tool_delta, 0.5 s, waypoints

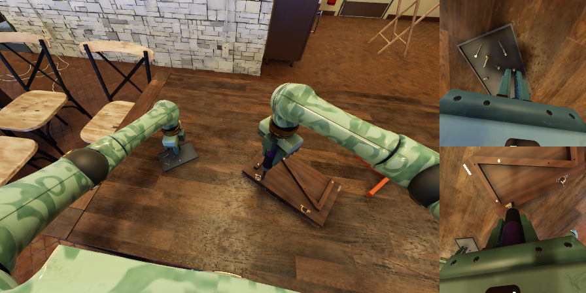R 157 464 315, 0 100 -1, 58 0 -81, 33. L -178 620 457, 0 100 0, 6 0 100, 9. Base. Camera 1395, 0 79 61, 100 0 0

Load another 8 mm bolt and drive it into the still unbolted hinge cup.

R500501505500500500490 L500501501500500500491 B500500500
